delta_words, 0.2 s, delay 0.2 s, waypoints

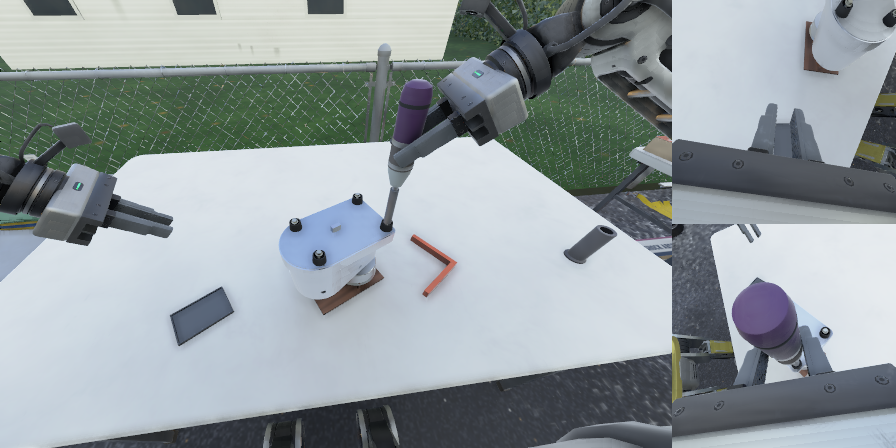R 93 147 295, -74 67 5, 6 0 100, 36. L -294 270 267, 58 76 29, 45 1 -89, 18. Base. Head -7 45. Camera 497, 0 71 71, 100 0 0

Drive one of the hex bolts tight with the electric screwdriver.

R left 1 down 3 tipaway 0 close 10 L right 1 tipright 1 B500500500 E500500
